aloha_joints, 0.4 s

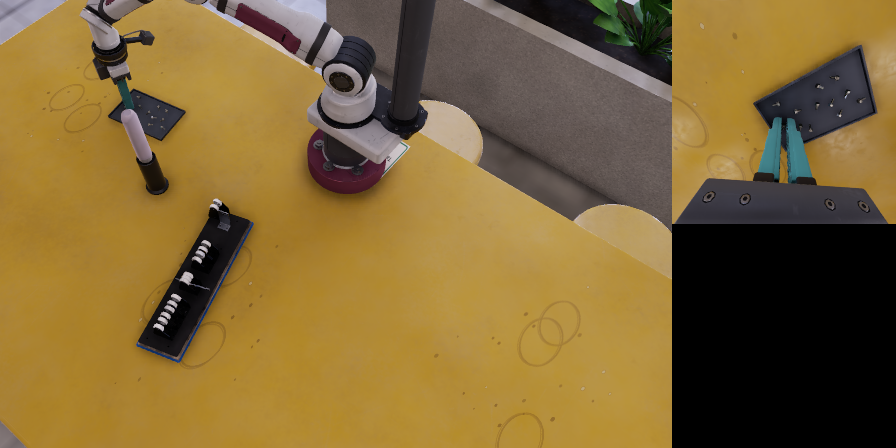R joints 70 61 67 -13 58 -65, 186 -491 776, 5 -1 -100, 39 92 0, 7. Camera 673 495 1875, -41 -32 -85, -62 79 0
[1.229, 1.072, 1.161, -0.221, 1.019, -1.134, 0.08]

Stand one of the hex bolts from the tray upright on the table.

[1.227, 1.059, 1.168, -0.227, 1.031, -1.129, 0.00]
